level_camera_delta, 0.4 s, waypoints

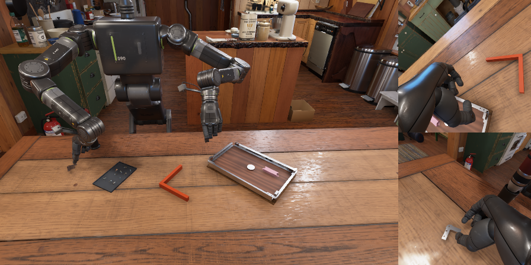R -512 610 746, -36 91 -19, -47 0 88, 11, tips 15 28 124, 15 65 125, 7 43 74, -10 40 66, -21 39 60. L 28 496 729, 0 100 0, -5 0 100, 19, tips 17 -23 106, 17 -71 107, 6 -44 74, -10 -40 66, -21 -39 60. Base. Camera 658, 0 54 84, 100 0 0

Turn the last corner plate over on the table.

R485527494500500500500t500500500i500500501m500500500r500500500l500500500 L500500500t500500499i500500500m500500500r500500500l500500500 B500500500
